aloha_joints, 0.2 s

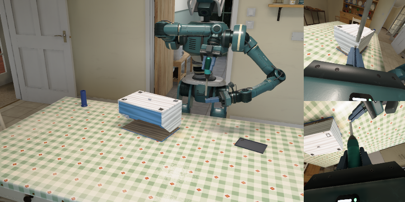R joints 104 -2 -88 94 -101 99 -72, 427 79 389, 43 -11 -90, 25 97 0, 34. L joints 14 48 -40 103 -50 39 -90, 416 91 202, 25 -95 -16, -97 -26 0, 2. Torso joints 479. Base. Camera 1869 270 757, -88 -31 -36, -33 94 0
[0.241, 0.844, -0.696, 1.797, -0.871, 0.680, -1.579, 0.02, 1.814, -0.034, -1.539, 1.636, -1.758, 1.736, -1.251, 0.31, 0.479, 0.000, 0.000, 0.000]

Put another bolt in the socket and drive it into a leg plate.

[0.248, 0.854, -0.697, 1.813, -0.874, 0.673, -1.560, 0.04, 1.815, -0.034, -1.537, 1.636, -1.757, 1.737, -1.251, 0.01, 0.479, 0.000, 0.000, 0.000]
